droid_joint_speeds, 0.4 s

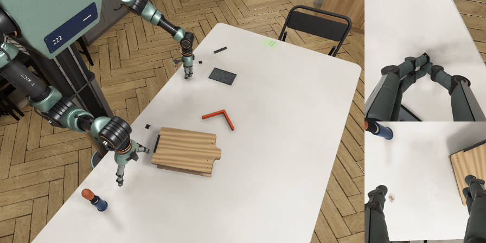R joints 12 -4 103 -4 -115 -91, 464 -219 283, 0 0 -100, 0 100 0, 126, tips 0 -75 146, 12 74 147, -12 74 147. L joints -16 34 66 48 -56 -59, 261 484 25, 1 -9 -100, -78 63 -7, 0, tips 0 6 145, 12 -6 147, -12 -5 146. Torso joints 931. Base. Camera 835 -404 1088, -33 45 -83, 85 52 -5

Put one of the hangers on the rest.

[0.00, 0.00, 0.00, 0.00, 0.00, 0.00, 0.00, 0.000, 0.000, 0.000, 0.000, 0.000, 0.000, 0.000, 0.000, 0.000, -0.16, 0.13, 0.30, 0.06, -0.08, 0.19, 1.00, 0.000, 0.000, 0.000, 0.000, 0.000, 0.000, 0.000, 0.000, 0.000, 0.000, 0.000, 0.000, 0.000]
